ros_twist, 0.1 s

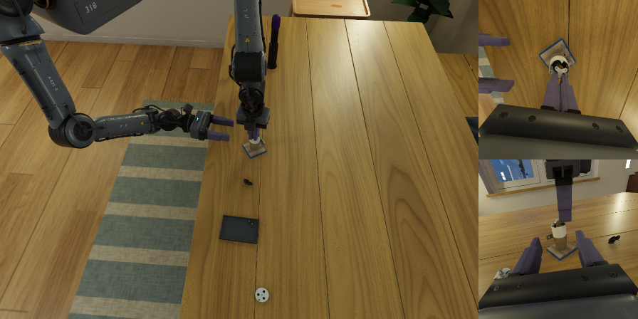R 451 35 81, 93 38 -3, 38 -92 5, 60. L 544 52 100, 2 7 -100, 95 30 4, 5. Base. Camera 886 -540 918, -32 48 -81, 83 56 0

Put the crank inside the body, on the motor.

right_twist: {linear: {x: 0.000, y: 0.000, z: 0.000}, angular: {x: 0.00, y: 0.00, z: 0.00}}
right_gripper: {position: 0.060}
left_twist: {linear: {x: 0.002, y: 0.001, z: -0.020}, angular: {x: 0.00, y: 0.00, z: 0.00}}
left_gripper: {position: 0.006}
cmd_vel: {linear: {x: 0.000, y: 0.000}, angular: {z: 0.00}}
